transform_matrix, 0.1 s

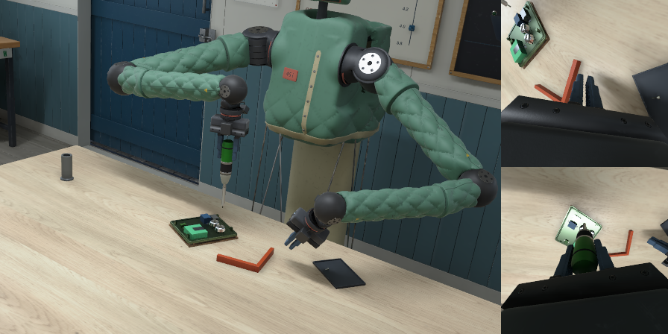R 596 19 252, 1 1 -100, -33 94 0, 36. L 639 303 67, -16 -59 -79, -30 79 -53, 7. Base. Camera 2083 1066 898, -79 -51 -35, -57 82 9
right matrix: -0.943 -0.333 0.012 0.596 -0.333 0.943 0.007 0.019 -0.013 0.002 -1.000 0.252; gripper: 0.036
left matrix: -0.941 -0.297 -0.162 0.639 -0.149 0.795 -0.588 0.303 0.303 -0.530 -0.792 0.067; gripper: 0.007
base: 0.000 0.000 0.000

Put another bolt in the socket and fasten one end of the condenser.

right matrix: -0.943 -0.333 0.009 0.587 -0.333 0.943 0.002 -0.020 -0.009 -0.001 -1.000 0.243; gripper: 0.026
left matrix: -0.997 -0.045 -0.063 0.630 -0.007 0.862 -0.507 0.327 0.077 -0.505 -0.860 0.064; gripper: 0.005
